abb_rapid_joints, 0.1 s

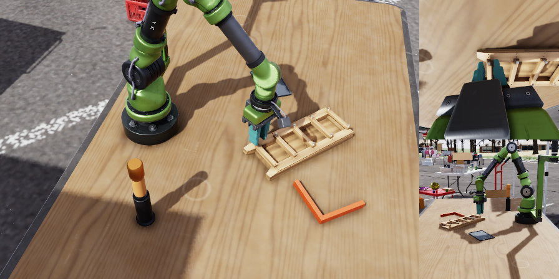R joints 20 17 18 125 -20 45 -154, 329 -25 63, 0 0 -100, 56 83 0, 22. Camera 374 -795 888, -16 65 -74, 97 24 1
MoveAbsJ [20.2,17.0,17.6,124.9,-20.2,45.3,-154.2], vmax, fine, tool0;
g_MoveTo 22.2;

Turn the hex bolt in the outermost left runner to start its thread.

! wait
